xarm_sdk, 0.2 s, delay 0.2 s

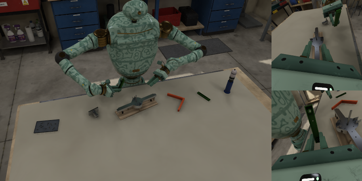R 377 -186 119, -31 86 -40, 95 29 -11, 18. L 433 23 163, 30 -86 -41, -91 -13 -39, 33. Base. Camera 1555 -384 1159, -72 20 -66, 26 96 0
right.set_servo_cartesian([377.5, -186.3, 118.8, -164.0, -65.3, 92.5])
right.set_gripper_position(135)
left.set_servo_cartesian([432.9, 23.2, 162.5, -136.7, -55.3, -119.4])
left.set_gripper_position(259)
base.move(0.0, 0.0, 0.0)

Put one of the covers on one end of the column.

right.set_servo_cartesian([396.8, -118.0, 132.3, -162.1, -85.3, 91.7])
right.set_gripper_position(0)
left.set_servo_cartesian([392.4, -25.1, 170.1, -132.9, -82.8, -117.6])
